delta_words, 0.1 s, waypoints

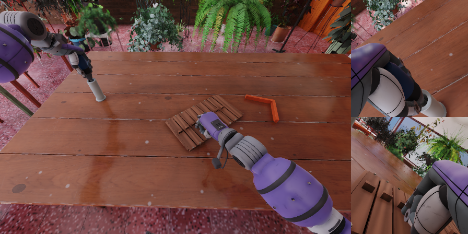R 91 454 330, -25 84 48, -40 -54 74, 0, tips 21 44 81, 18 47 124, 6 44 74, -10 40 66. L -382 331 526, 7 100 -7, -4 -6 -100, 27, tips 16 -27 123, 20 -70 125, 4 -69 124, -12 -68 122. Base. Head 17 50. Camera 482, 0 77 64, 100 0 0

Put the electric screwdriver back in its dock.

R right 0 tipaway 0t500500500i500500500m500500500r500500500 L down 5 tipaway 1 tipleft 1 close 16t502470488i500517495m500508498 B500500500 E495500
